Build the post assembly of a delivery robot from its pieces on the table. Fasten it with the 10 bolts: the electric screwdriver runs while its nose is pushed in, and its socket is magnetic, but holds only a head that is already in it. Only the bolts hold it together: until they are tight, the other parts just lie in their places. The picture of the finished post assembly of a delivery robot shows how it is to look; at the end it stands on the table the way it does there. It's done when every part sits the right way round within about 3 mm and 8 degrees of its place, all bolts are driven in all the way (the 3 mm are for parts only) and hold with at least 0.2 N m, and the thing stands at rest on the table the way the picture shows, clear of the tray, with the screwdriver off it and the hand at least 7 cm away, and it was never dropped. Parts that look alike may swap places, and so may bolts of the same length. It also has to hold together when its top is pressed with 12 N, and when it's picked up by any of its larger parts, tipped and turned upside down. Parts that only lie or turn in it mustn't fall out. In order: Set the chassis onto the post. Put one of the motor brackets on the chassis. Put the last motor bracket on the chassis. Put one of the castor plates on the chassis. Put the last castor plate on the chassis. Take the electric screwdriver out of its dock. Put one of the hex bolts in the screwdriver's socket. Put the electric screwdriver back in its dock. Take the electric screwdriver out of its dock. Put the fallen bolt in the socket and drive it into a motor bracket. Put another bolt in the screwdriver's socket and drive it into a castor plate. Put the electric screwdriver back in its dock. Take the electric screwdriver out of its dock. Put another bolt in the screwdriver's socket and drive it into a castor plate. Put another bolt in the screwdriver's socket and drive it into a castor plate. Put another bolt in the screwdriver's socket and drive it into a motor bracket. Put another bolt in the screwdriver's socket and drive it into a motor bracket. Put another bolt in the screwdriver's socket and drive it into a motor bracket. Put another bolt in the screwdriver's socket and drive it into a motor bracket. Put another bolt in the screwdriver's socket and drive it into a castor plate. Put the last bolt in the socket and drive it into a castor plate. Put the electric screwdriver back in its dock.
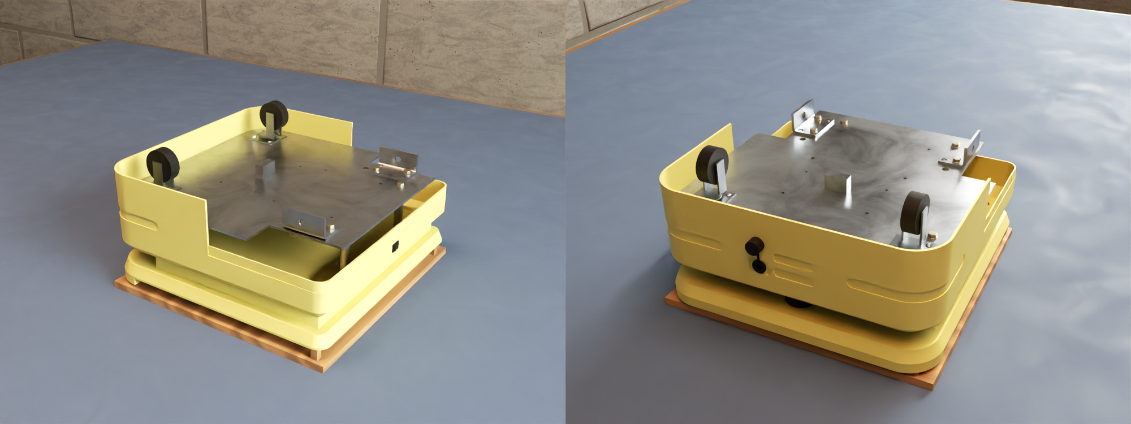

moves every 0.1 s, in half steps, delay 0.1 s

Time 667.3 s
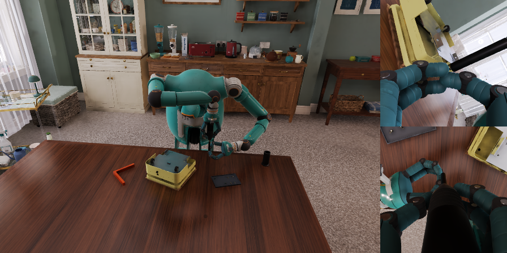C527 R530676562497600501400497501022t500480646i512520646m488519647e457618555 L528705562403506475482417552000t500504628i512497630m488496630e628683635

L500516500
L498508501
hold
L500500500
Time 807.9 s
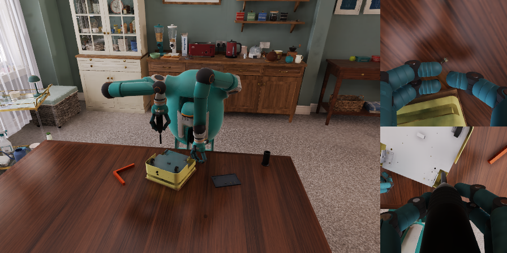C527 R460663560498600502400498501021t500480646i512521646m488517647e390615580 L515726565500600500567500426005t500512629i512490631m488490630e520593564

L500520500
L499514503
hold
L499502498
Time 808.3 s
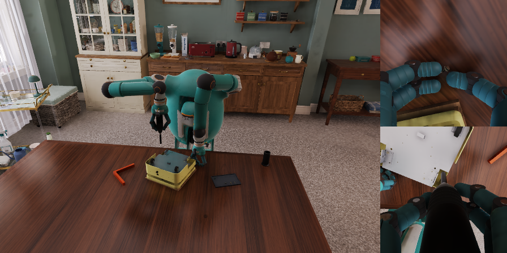C527 R460663560498600502400498501021t500480646i512521646m488517647e390615581 L515731565500600500567500426005t500512629i512490631m488490631e521598561

hold
hold
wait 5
L498500501
hold
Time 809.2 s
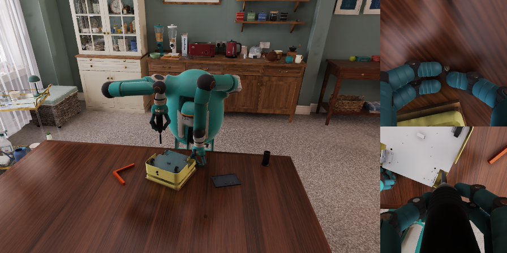C527 R460663560498600502400498501021t500480646i512521646m488517647e390615581 L514732565500600500567500426005t500512629i512490631m488490631e521599561

hold
L500502500
hold
hold
Lt500496500i500503500m500503500
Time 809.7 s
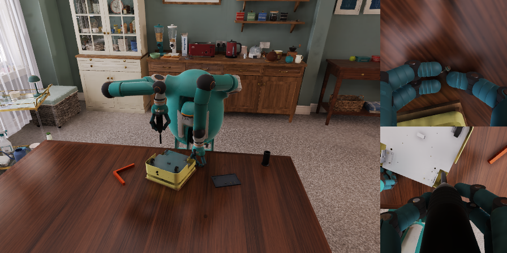C527 R460663560498600502400498501021t500480646i512521646m488517647e390615581 L514732565500600500567500426005t500512629i512490631m488490631e521599561

Lt500494500i500505500m500505500
L500502500i500505500m500505500
Lt500500499i500501500m500501500
Lt500498499i500502499m500502499
Lt500498499
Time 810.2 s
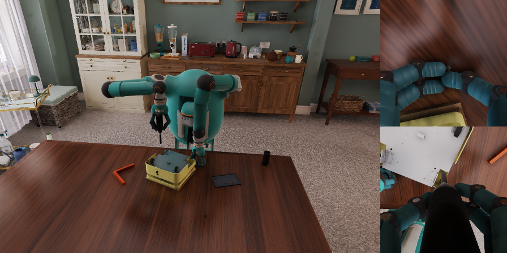C527 R460663560498600502400498501021t500480646i512521646m488517647e390615581 L514732565500600500567500426000t500507629i512494631m488494630e521599561

L501502502
hold
hold
hold
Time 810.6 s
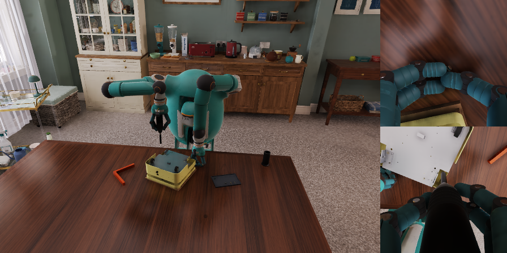C527 R460663560498600502400498501021t500480646i512521646m488517647e390615581 L514732565500600500567500426000t500506629i512495630m488495630e521599561

Li500501500
hold
hold
hold
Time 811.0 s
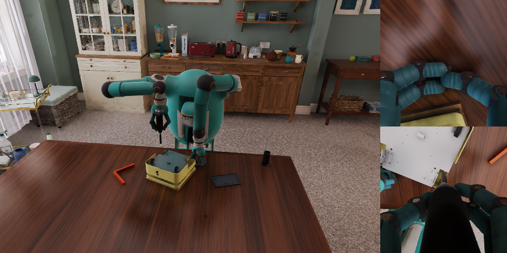C527 R460663560498600502400498501021t500480646i512521646m488517647e390615581 L514732565500600500567500426000t500506629i512495630m488495630e521599561

hold
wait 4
Lm500501499e504502495
L500498500t500498499i500502499m500502499
L500496500
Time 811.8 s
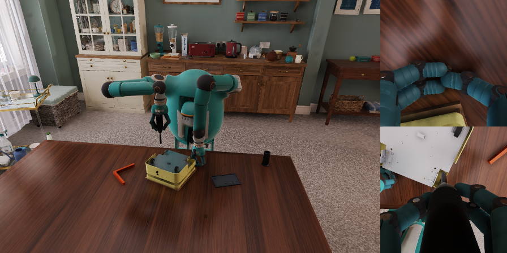C527 R460663560498600502400498501021t500480646i512521646m488517647e390615581 L514732565500600500567500426000t500506629i512495630m488495630e521599561

L500490500
L500484500
L500476500
L500470500
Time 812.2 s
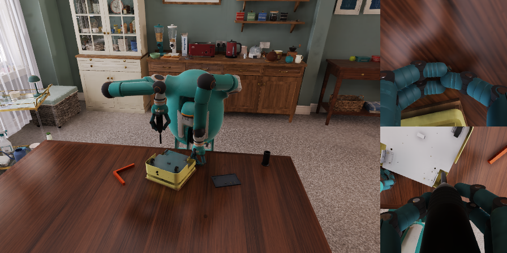C527 R460663560498600502400498501021t500480646i512521646m488517647e390615581 L514730566500600500567500426000t500505628i512495630m488496630e521597562

L500474500
L500482500
L502490499
hold
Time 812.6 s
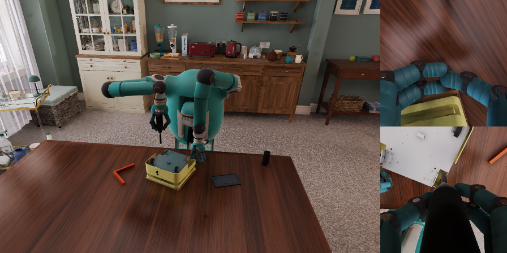C527 R460663560498600502400498501021t500480646i512521646m488517647e390615581 L514725566500600500567500426000t500505628i512495630m488496630e520592565

hold
hold
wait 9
L500496500
L497484499
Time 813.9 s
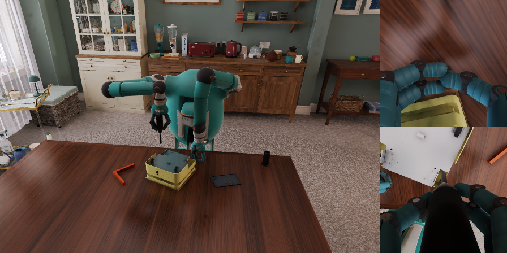C527 R460663560498600502400498501021t500480646i512521646m488517647e390615581 L514724565500600500567500426000t500505628i512495630m488496630e520591565

L497466499500502500500
L496444502499508503500
L494428505501520506500
L488420506502538513500
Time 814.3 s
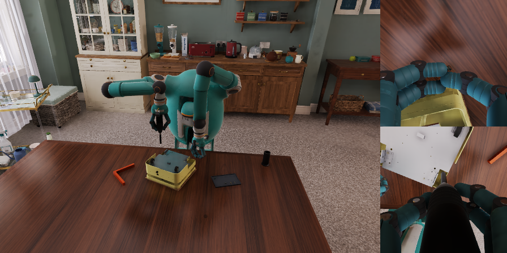C527 R460663560498600502400498501021t500480646i512521646m488517647e390615581 L513715566499600499564500423000t500505628i512495630m488496630e520584569

L482420505502550517500
L476420501499556521500
L473424496495556525500
L472434490490554528500
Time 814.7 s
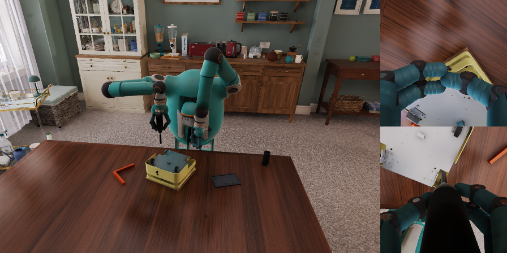C527 R460663560498600502400498501021t500480646i512521646m488517647e390615581 L509697566485599502529506405000t500505628i512495630m488496630e530568575

L471448483484550531500
L470466477478548532500
L470482473474544533500
L470494468468540534500
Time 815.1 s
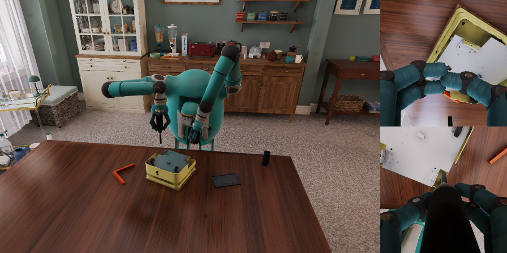C527 R460663560498600502400498501021t500480646i512521646m488517647e390615581 L502687562463593498491495401000t500505628i512495630m488496630e551563569

L475500464464536534500
L482502460459530534500
L490502458457526534500
L500504460454524533500
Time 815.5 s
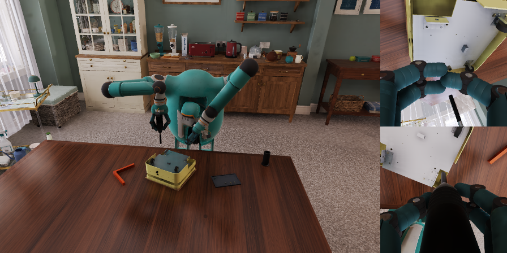C527 R460663560498600502400498501021t500480646i512521646m488517647e390615581 L496686553439578486471462412000t500505628i512496630m488496630e573578556

L508506462448522531500
L518504466447518527500
L529502469446516526500
L537504476444516522500t500498499
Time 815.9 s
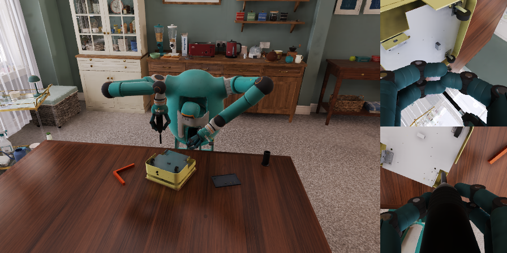C527 R460663560498600502400498501021t500480646i512521646m488517647e390615581 L498686545421555471471426439000t500505628i512496630m488496630e593599551

L546508485442514518500i500502499m500502499
L553514498441514517500t500497498m500503499
L558522508439514513500i500503499
L563532522440516510500t500496497i500503498e562578542
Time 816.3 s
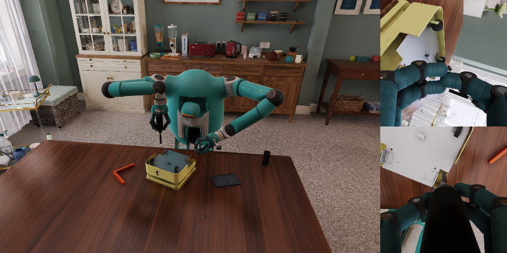C527 R460663560498600502400498501021t500480646i512521646m488517647e390615581 L509688542412529462477405481000t500505628i512496630m488496630e611617556

L563542535441516508500i500504498m500504498
L564552546444516504500t500495497e542566542
L563554553449518501500i500504498e539560545
L561556558455518500500t500494497i500505498m500504498
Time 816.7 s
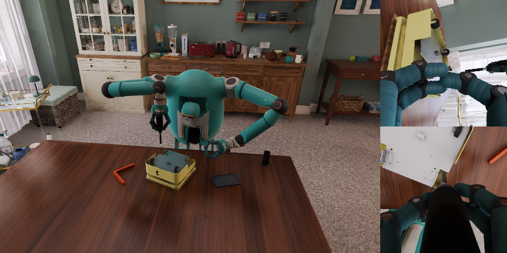C527 R460663560498600502400498501021t500480646i512521646m488517647e390615581 L523697550407509465481405525000t500504628i512497629m488497629e623633565

L549554556461518498500
L520536539468514499500
L497522524478510500500t500496497i500504498
L484508508
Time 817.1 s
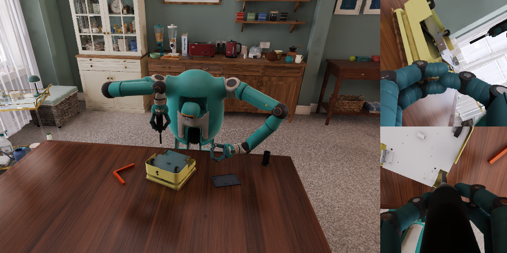C527 R460663560498600502400498501021t500480646i512521646m488517647e390615581 L531707561403501474485416552000t500504629i512497630m488497630e627642571

L484498499m500504498
L490496498t500495497
hold
Lt500496497
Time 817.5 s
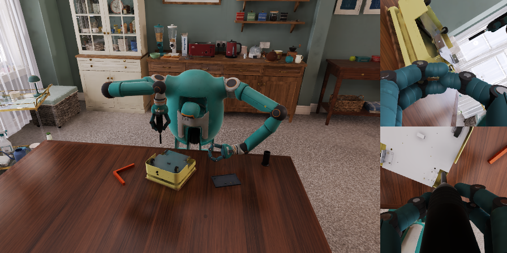C527 R460663560498600502400498501021t500480646i512521646m488517647e390615581 L528707561403500475486417554000t500504629i512497630m488497630e625644570

hold
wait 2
R508498498
R522498495
R544500493
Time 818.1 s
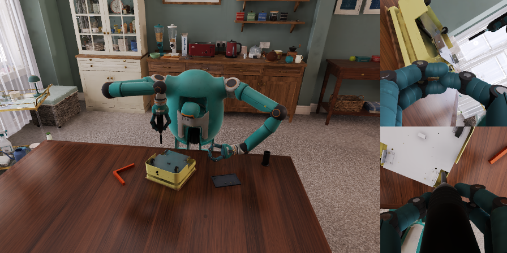C527 R461663560498600502400498501021t500480646i512521646m488517647e391615580 L528707561403500475486417554000t500504629i512497630m488497630e625644570

R570502496
R587504503
R593506511
R594508512
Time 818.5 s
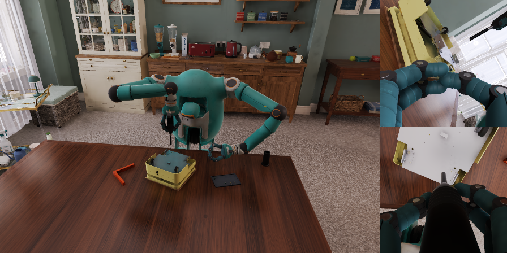C527 R479664560497600502400497501021t500480646i512521646m488517647e407617566 L528707561403500475486417554000t500504629i512497630m488497630e625644570

R593508511 L500500500
R592506509
R593504506
R594502504
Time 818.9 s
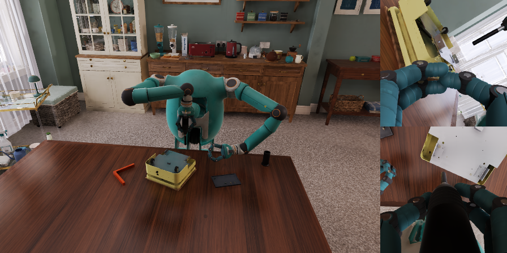C527 R500666562497600502400497501021t500480646i512521646m488517647e428617557 L528707561403500475486417554000t500504629i512497630m488497630e625644570

R594502504
R596504503
R595506501
R584510502
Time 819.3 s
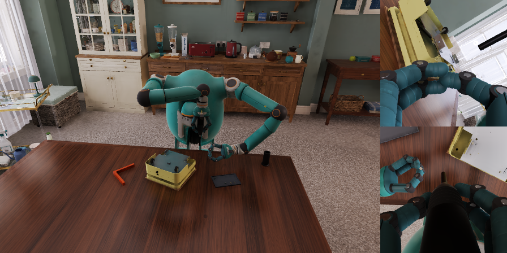C527 R519668562497600502400497501021t500480646i512521646m488517647e443617555 L528707561403500475486417554000t500504629i512497630m488497630e625644570

R557518502
R530526502
R512526501
R500524500
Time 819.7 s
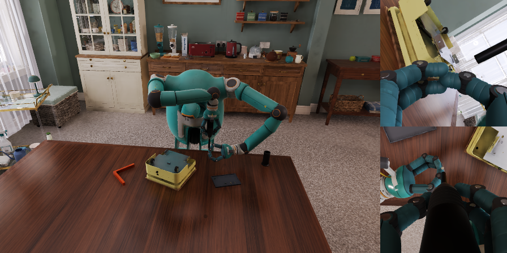C527 R530672563497600502400497501021t500480646i512521646m488517647e457619555 L528707561403500475486417554000t500504629i512497630m488497630e625644570

R497518499
R498508501
R500500500
hold
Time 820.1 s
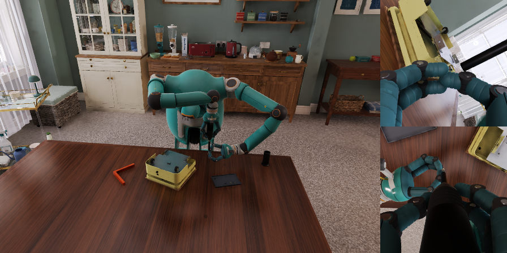C527 R530676562498600502400498501021t500480646i512521646m488517647e457621554 L528707561403500475486417554000t500504629i512497630m488497630e625644570

R500498500
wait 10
Ri500471485
hold
hold
hold
hold
hold
L501498502
L500496504499500498500
L501492506
L500490504
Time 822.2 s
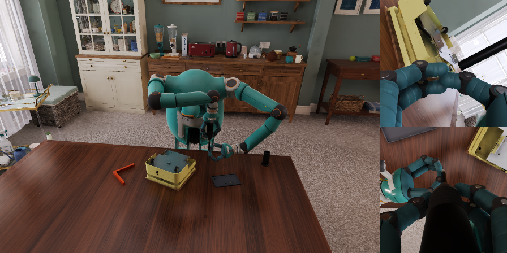C527 R530676562498600502400498501021t500480646i512521646m488517647e457621554 L528706562403501475485417555000t500504629i512497630m488497630e626644570

L499492503
hold
hold
hold
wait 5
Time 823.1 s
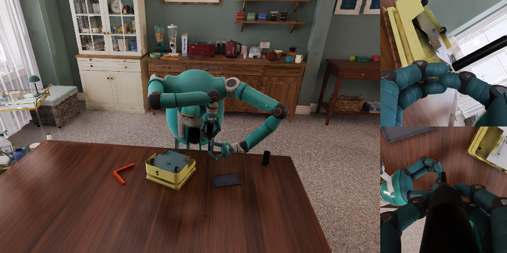C527 R530676562498600502400498501021t500480646i512521646m488517647e457621554 L528705562403501475485417555000t500504629i512497630m488497630e626643570

hold
L501498502
L501496502
L502496499
R500498500500490500500 L502496499
R498498501500450500500
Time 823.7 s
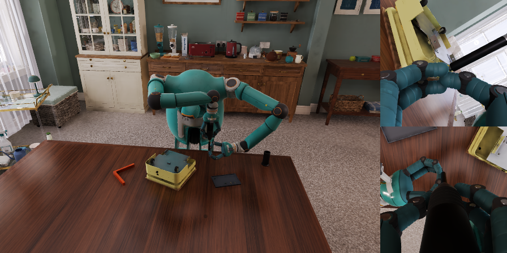C527 R530676562498600502400498500021t500480646i512521646m488517647e457621554 L528704562403501475485417554000t500504629i512497630m488497630e627642571

R498500501500410500500
R498500501498396501500t500531484 L499498498
R498500501498416501500
R500498500500492500500
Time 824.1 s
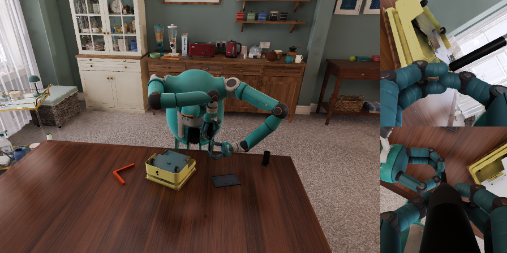C527 R529676562497600499419497441021t500481646i512521646m488517647e457621554 L528704562403501475485417554000t500504629i512497630m488497630e627642571

R502498499500568500500
R504498498500600500500 L500498500
R504500498500608500500
R502500499500610500500 L501498502
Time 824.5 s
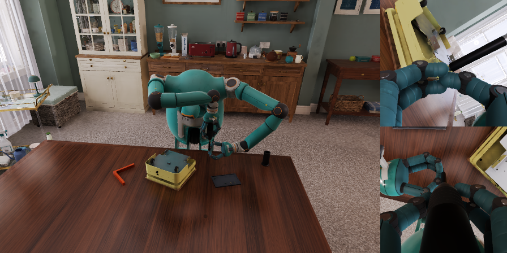C527 R530676562497600501401497485021t500480646i512521646m488517647e457621554 L528704562403501475485417555000t500504629i512497630m488497630e627642571

R501498497500610500500
R501498497500606500500
R501500497500582500500
R500500500500508500500
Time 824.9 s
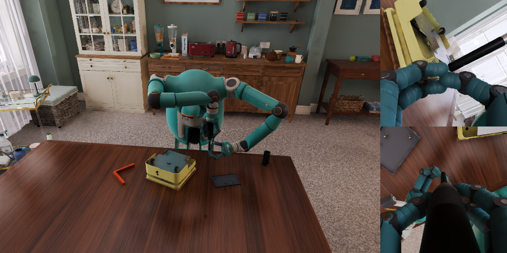C527 R530676562499600503424498565021t500480646i512521646m488517647e456620554 L528704562403501475485417555000t500504629i512497630m488497630e627642571

R499498503500434500500 Li500503498
R497498504500400500500
R497498504501392502500
R497500504501390502500
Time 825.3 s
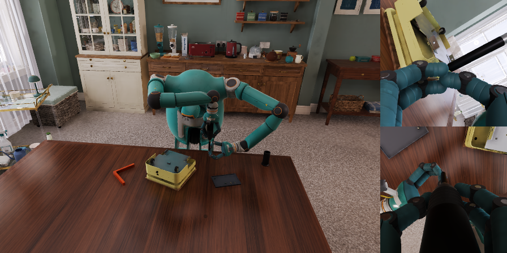C527 R530676562498600502402498518021t500480646i512521646m488517647e456620554 L528704562403501475485417555000t500504629i512497630m488497630e627642571

R499500503500390500500
R496500502500394500500 L500498500
R496498502500418500500
R500498500500492500500 Li500504498
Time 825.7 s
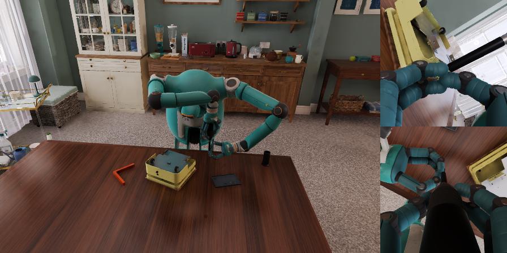C527 R529676562497600500419497442021t500480646i512521646m488517647e457621554 L528704562403501475485417554000t500504629i512497630m488497630e627642571

R503500501500566500500
R504500500500600500500 L500498500
R504500498500598500500
R502500499500558500500
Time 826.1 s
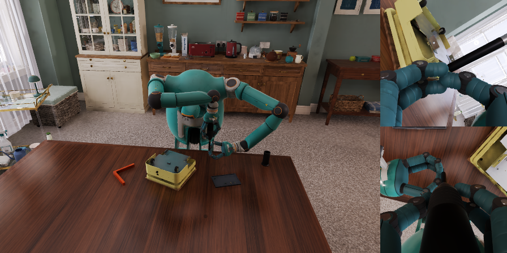C527 R530676562497600501401497484021t500481646i512521646m488517647e457620554 L529704562403501475485417555000t500504629i512497630m488497630e627642571

R500500500500520500500 Lt500491494i500507495m500507496
hold
Lt500492494
Lt500494496i500506497m500505498
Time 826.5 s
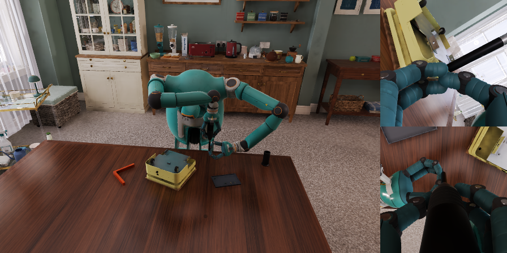C527 R530676562497600501400497501021t500481646i512521646m488517647e457620554 L528704562403501475485417555000t500503628i512496630m488498629e627641571

Lt500497498i500504498m500503499
Lt500498499i500503499m500501499
L500504500m500502499
L500508500
L498514501t500501500i500500499m500501500
